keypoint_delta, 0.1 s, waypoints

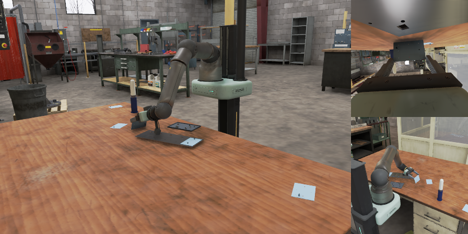R -192 391 1448, -57 35 75, -80 0 -60, 89. Base. Camera 1209, -1 26 97, 100 3 0

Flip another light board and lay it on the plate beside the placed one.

R495474508523572462531573467 B500500500
